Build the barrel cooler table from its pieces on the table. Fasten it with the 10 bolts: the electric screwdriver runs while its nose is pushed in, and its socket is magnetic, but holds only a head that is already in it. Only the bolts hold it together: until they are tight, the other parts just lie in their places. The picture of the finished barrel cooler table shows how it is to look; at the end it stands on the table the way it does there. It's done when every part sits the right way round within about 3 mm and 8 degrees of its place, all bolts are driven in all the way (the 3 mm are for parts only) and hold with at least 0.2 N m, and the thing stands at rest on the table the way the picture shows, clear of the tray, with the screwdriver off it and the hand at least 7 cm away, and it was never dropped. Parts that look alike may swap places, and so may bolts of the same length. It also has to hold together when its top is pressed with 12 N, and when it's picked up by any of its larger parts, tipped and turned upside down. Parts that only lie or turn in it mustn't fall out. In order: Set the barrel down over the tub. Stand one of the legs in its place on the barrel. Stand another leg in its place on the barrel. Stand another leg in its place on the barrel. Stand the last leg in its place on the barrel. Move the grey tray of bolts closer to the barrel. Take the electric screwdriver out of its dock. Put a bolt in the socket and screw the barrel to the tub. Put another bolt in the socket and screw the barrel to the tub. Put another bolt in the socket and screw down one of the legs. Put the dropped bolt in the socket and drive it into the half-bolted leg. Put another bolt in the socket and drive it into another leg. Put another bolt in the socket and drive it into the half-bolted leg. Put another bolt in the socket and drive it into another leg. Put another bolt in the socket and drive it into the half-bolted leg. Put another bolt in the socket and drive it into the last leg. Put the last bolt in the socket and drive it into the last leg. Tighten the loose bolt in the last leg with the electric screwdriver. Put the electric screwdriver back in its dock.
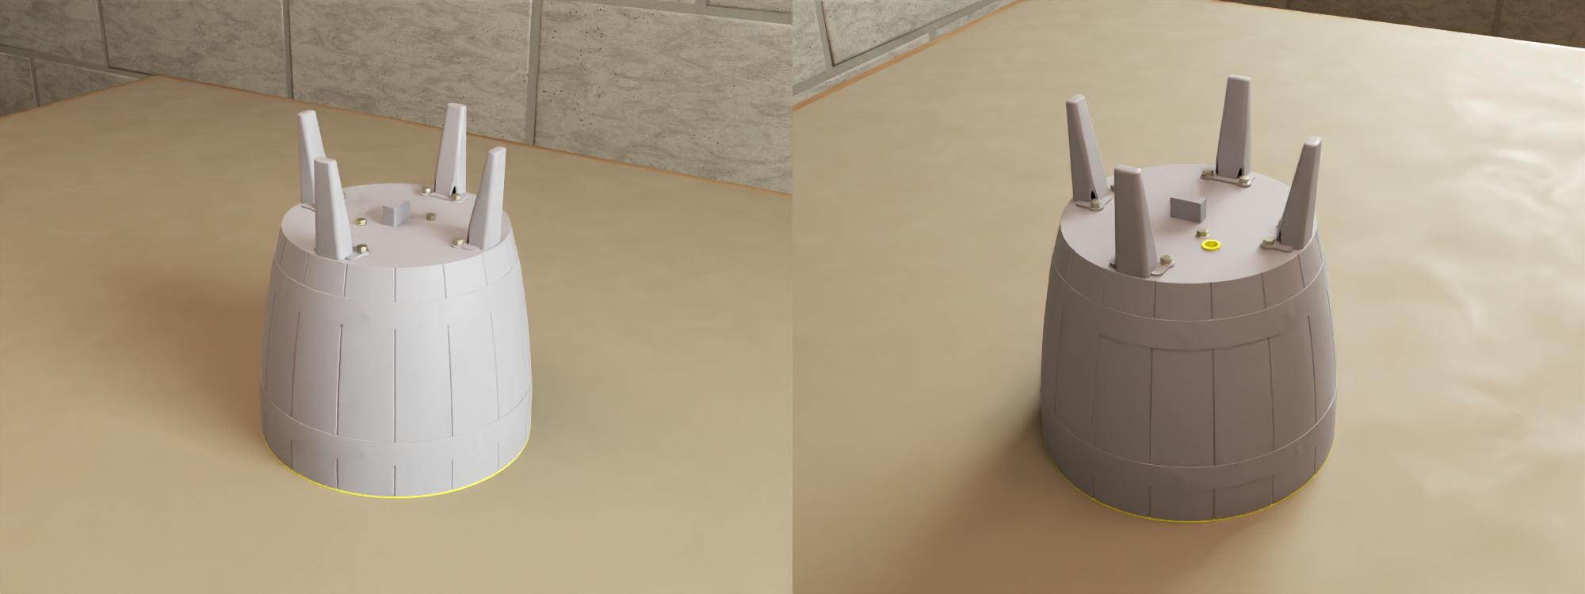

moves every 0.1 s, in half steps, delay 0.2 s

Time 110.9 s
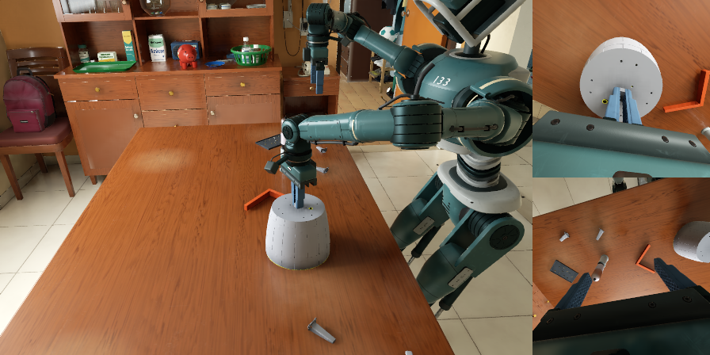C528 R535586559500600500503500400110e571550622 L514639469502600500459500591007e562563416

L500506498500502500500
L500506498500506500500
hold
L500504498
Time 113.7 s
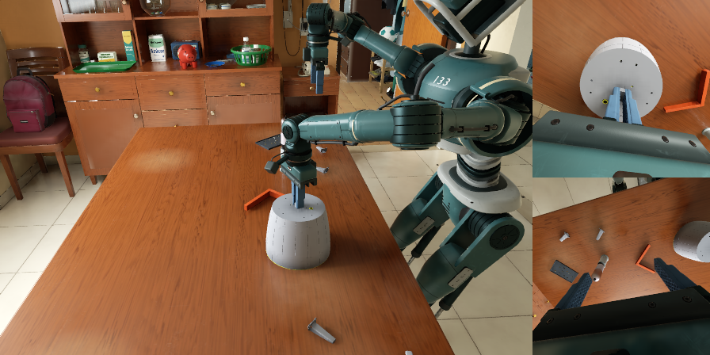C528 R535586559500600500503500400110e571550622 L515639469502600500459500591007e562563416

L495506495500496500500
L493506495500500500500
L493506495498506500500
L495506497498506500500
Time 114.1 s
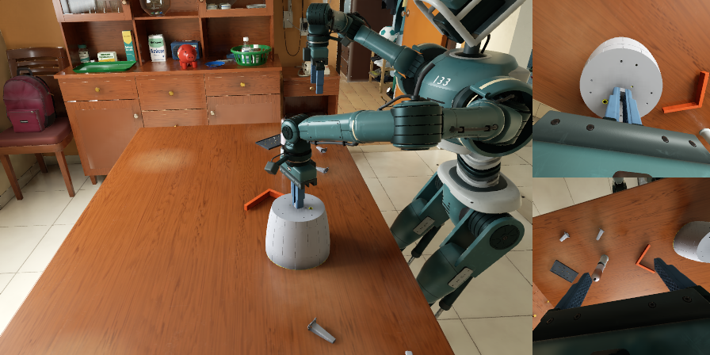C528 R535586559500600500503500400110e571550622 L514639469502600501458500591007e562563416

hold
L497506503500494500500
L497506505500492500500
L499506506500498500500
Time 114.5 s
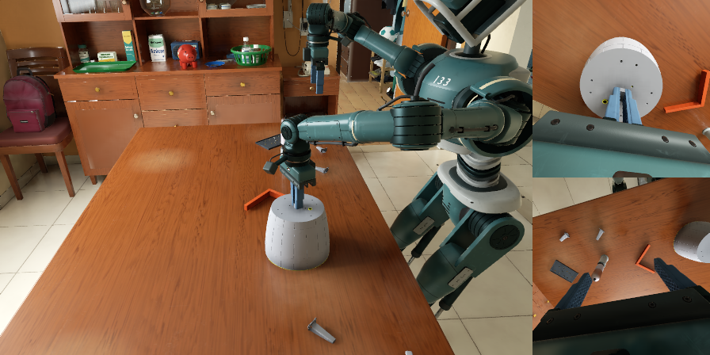C528 R535586559500600500503500400110e571550622 L514639469502600500459500591007e562563416

L501504504500504500500
L501504504500508500500
L503506503500504500500
L505506505500498500500
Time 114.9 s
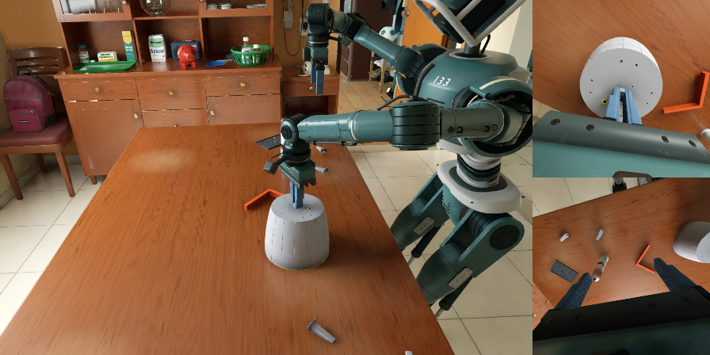C528 R535586559500600500503500400110e571550622 L514639469502600500459501591007e562563416

L507504505500494500500
L509506502
L509506502500502500500
L506506501500506498500
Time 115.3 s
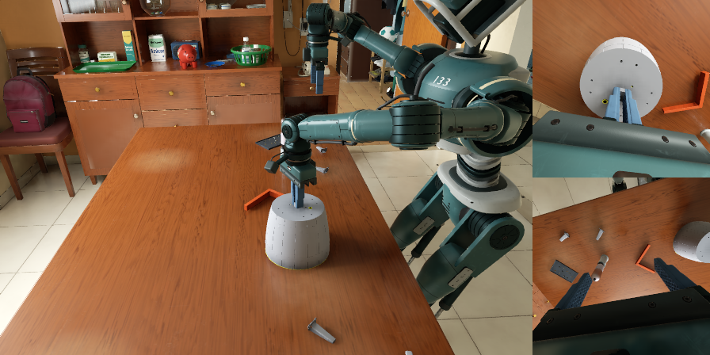C528 R535586559500600500503500400110e571550622 L514639469501600500457501590007e562563416

hold
L503504495500500500500
L501506496500494500500
L502506498
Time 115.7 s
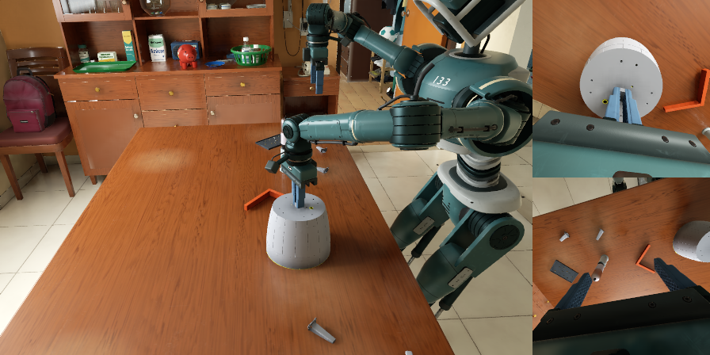C528 R535586559500600500503500400110e571550622 L515639470502600500460501591007e562563416

hold
L502506500
hold
hold
L502506498
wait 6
Le516764488
hold
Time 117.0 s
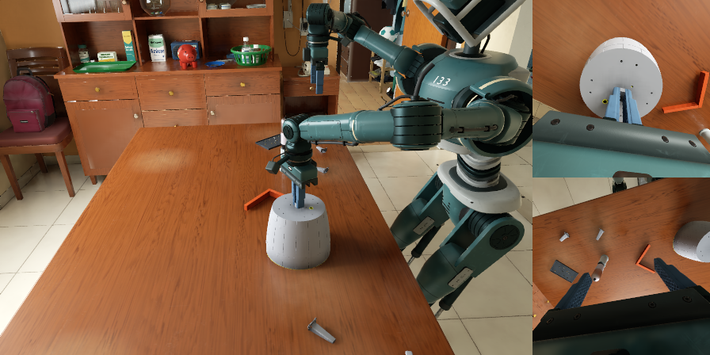C528 R535586559500600500503500400110e571550622 L515639469501600500457500590007e562563416

L504510489502496498500
L494506462500490500500
hold
L499506486
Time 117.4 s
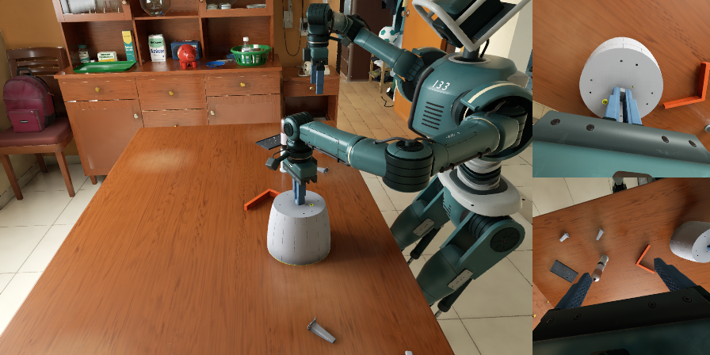C528 R535586560500600500503500400110e572551622 L515639472501600500461500592007e563594414

hold
hold
hold
hold
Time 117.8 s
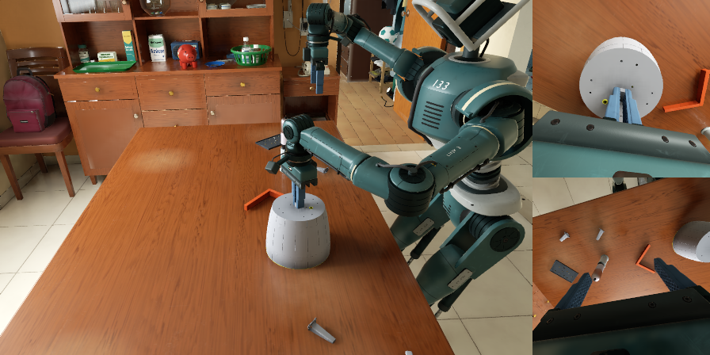C528 R535586559500600500503500400110e571551621 L515639470501600501459500591007e564596414

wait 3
L501506496498500500519
L503506497
L507506503
L506508507
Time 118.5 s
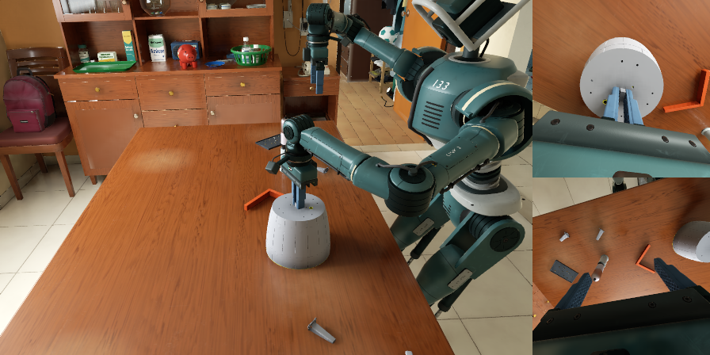C528 R535586559500600500503500400110e571551621 L515640469501600500459500591015e564596414

hold
hold
hold
hold
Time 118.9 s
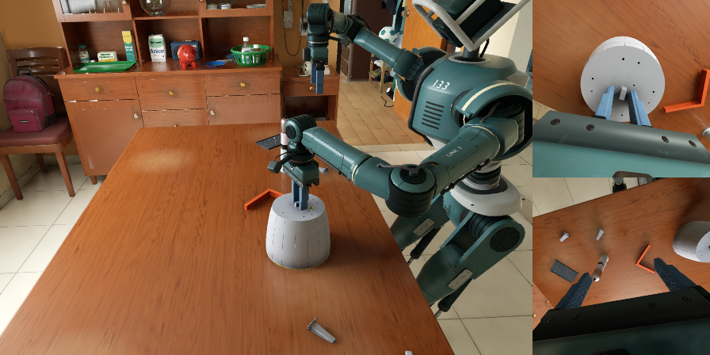C528 R535586559500600500503500400110e571551621 L516640470500600500459500591026e564596414

hold
hold
hold
hold
hold
hold
L500506500500500498500
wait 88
R499504504500502498460 L500502498
R501512512499506496460 L500492498
R506524527500512492460 L500476500
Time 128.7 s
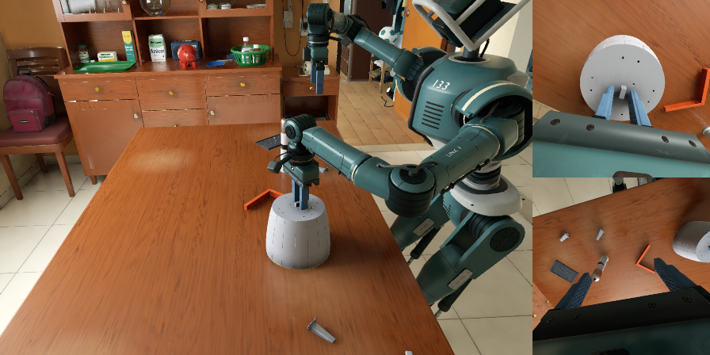C528 R535586559500600500503500400110e571551621 L516640470501600500459500591026e564596414

R512540547499518488460 L498456500
R513552563498524482460 L499444496e493458497
R514560575497530478465 L498436490e496446493
R513564581497532478500 L499432484e501440487
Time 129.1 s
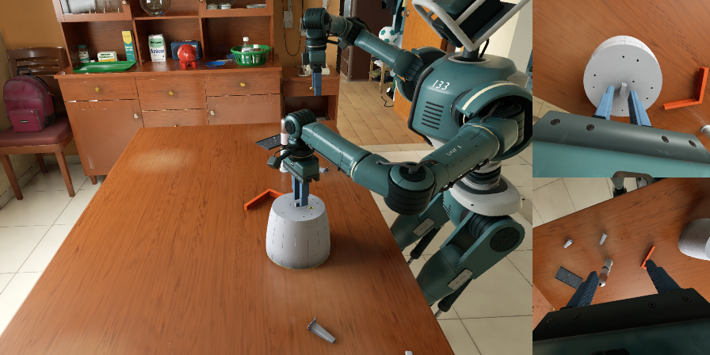C528 R536591565505600500495500400079e574555625 L516635470501600500459501591026e563594414

R515566581495532478500e544542544 L501434477e507436486
R515566579493534477500 L501440477e509442486
R514562577493534477500e545532537 L500448482
R515568579491532479500 L499464486e505466495
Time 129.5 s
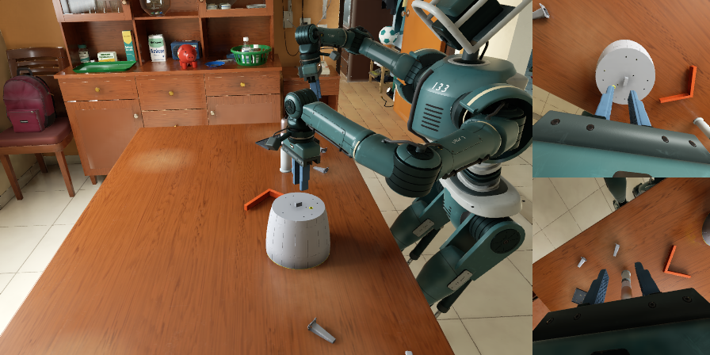C528 R539604581521598494473500404044e582565635 L516622467501600500459501591026e564582411

R512568577490532480500 L500480492
R510564576490532480500 L499484496e503476497
R512564577490532480500 L502496498
R512562577488532482500
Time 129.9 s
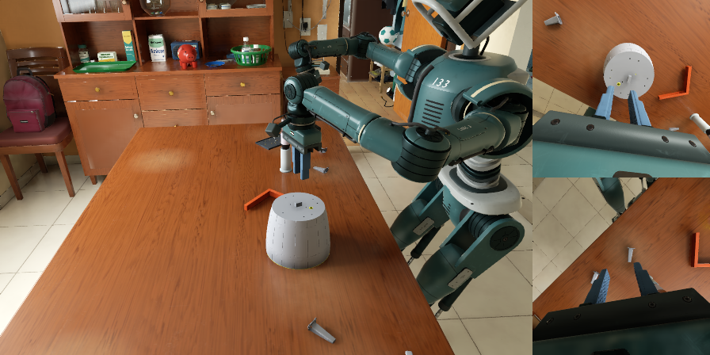C528 R542618597533592480450499413044e591571642 L516613464501600500459500591026e565574410

R510564576486532485500
R510564574484532485500
R512564575483532485500
R512564575483534485500
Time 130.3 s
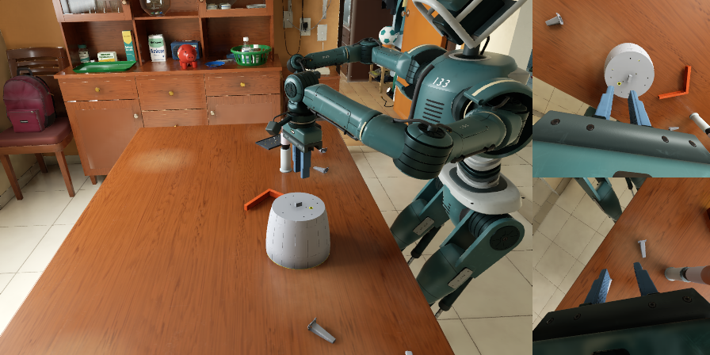C528 R545633615538584461429500429044e598578645 L516612463501600500459501591026e565573410

R509564572483532487500
R508564568483530489500
R508560564486528491500
R508554547488522492500
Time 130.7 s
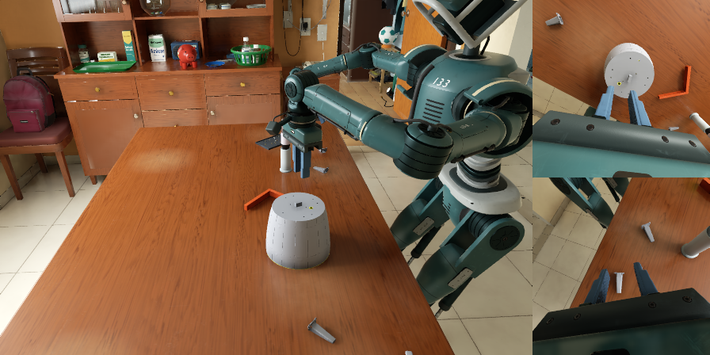C528 R547646630535573441414499448044e597583644 L516612463501600500459501591026e565573410

R507550523493512495500
R505540505498504498500
R503528497
R501516496
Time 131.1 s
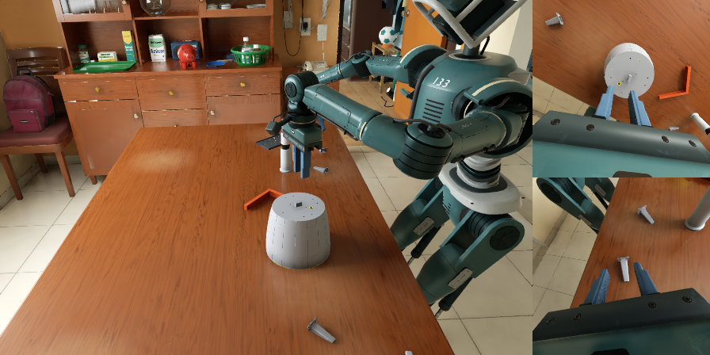C528 R549657638530566431408500460044e592588642 L516612463501600500459501591026e565573410

hold
hold
hold
hold
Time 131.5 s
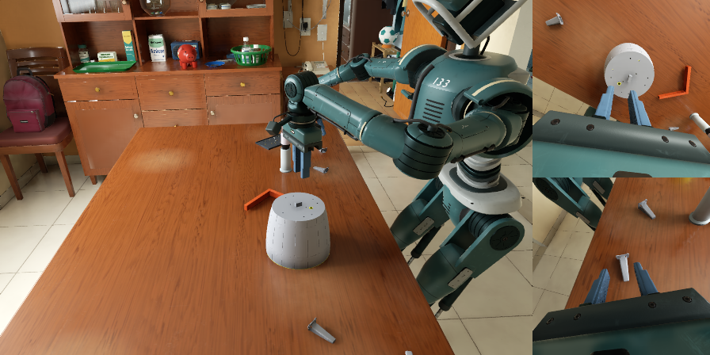C528 R549661638530566431408500460044e591590641 L516612463501600500459501591026e565573410

hold
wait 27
R500500500500500500488
R500508498500502500500
R501518494500504500500
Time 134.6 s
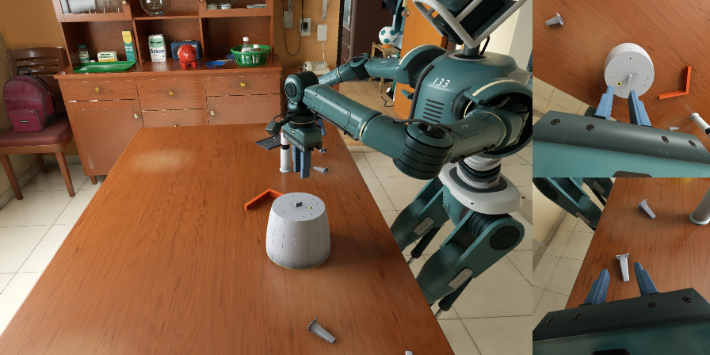C528 R549661638530567432408500460038e591590641 L516612463501600500459501591026e565573410

R502530489500504500500
R501536487500504500500
R502536489500504500500
R502532491
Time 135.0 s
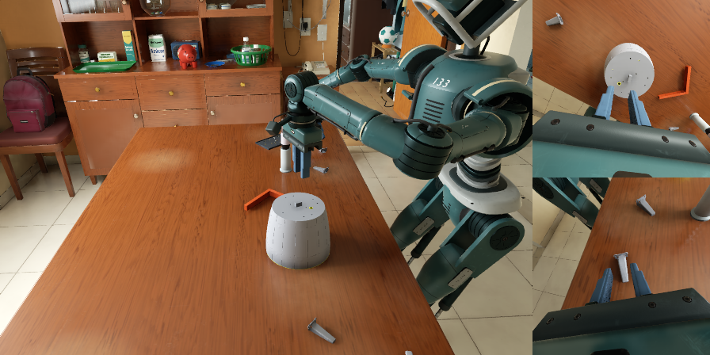C528 R549665636528566431407500462032e591591641 L516612463501600500459501591026e565573410

R503524493
R501518496
R502510500
R500504500
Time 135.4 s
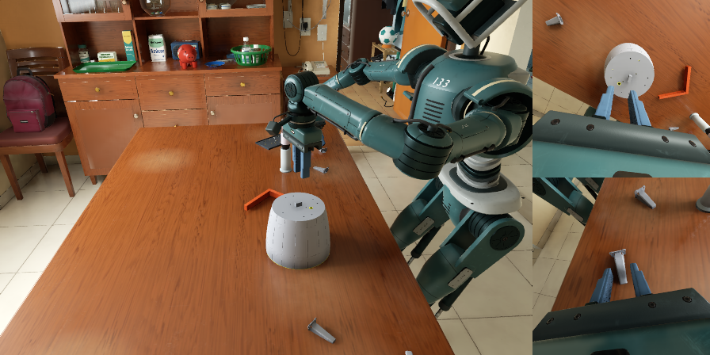C528 R550671634527566430407500464032e590595640 L516612463501600500459501591026e565573410

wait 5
R500502500
R500504500
hold
R502504500
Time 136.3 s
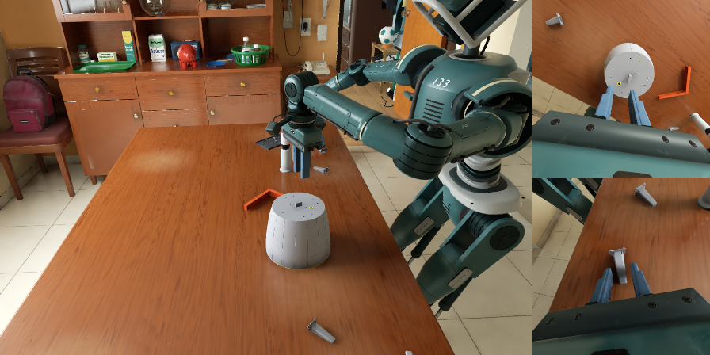C528 R550672634527567430407500464032e590595640 L516612463501600500459501591026e565573410

R502504500
R500504500
hold
R500504500
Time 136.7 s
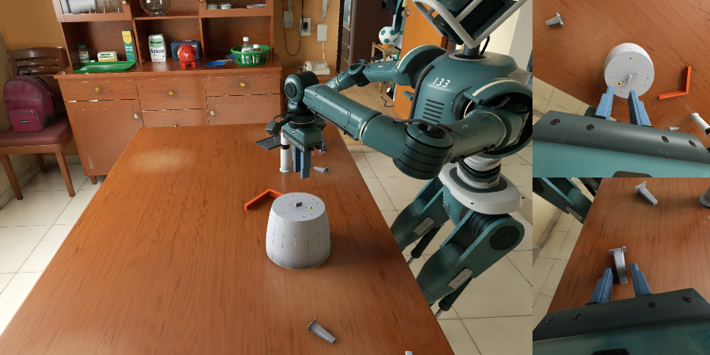C528 R550673634527567430407500464032e589596639 L516612463501600500459501591026e565573410

R500500500
hold
hold
hold
hold
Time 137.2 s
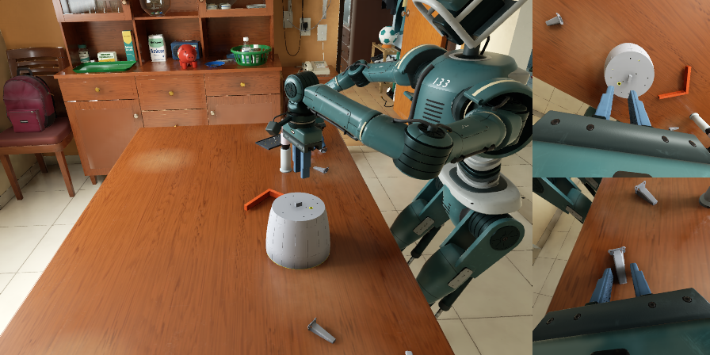C528 R550673634527566430407500464032e589596639 L516612463501600500459501591026e565573410

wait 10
R500500500500500500468
hold
hold
hold
hold
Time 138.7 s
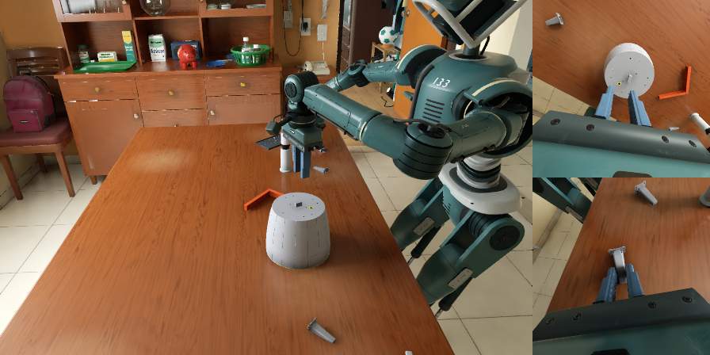C528 R550673634527566430407500464015e589596639 L516612463501600500459501591026e565573410

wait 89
R500490500 L500500492
R500476500 L499500478
R500456498 L500500453
R498440492500498502500 L503500428
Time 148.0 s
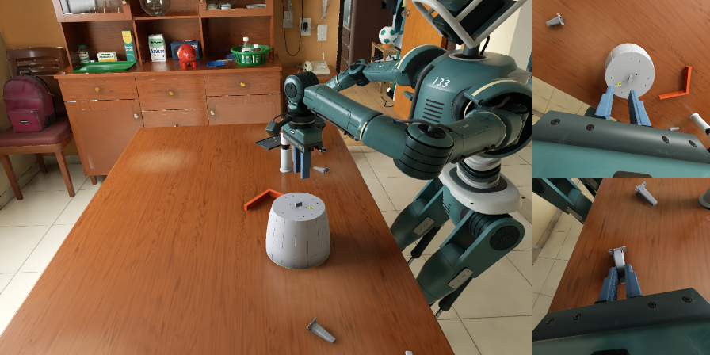C528 R550671634527567431407500464014e590594640 L516612461501600500459501591026e566573409

R495426478505494503500 L505500407
R492418463507490505500 L507498398
R489414451509488504500 L506498394
R483416442511486506500 L504502395
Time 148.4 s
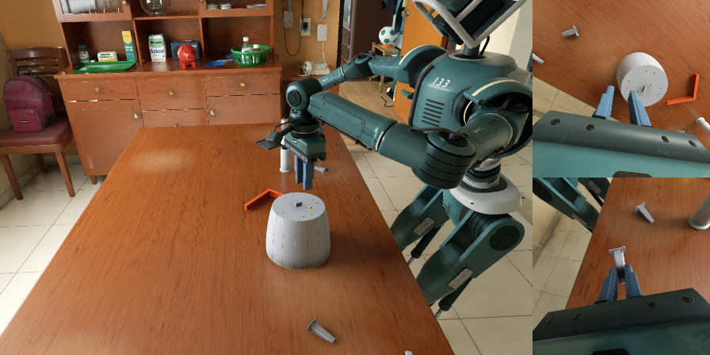C528 R549659631528569433408499461014e596588644 L516612446501600500459501591026e572574402

R482418436514482507500 L504504397
R484420434514480507500 L506504396
R485426430514480509500 L506500396
R482436426517480511500 L504498395
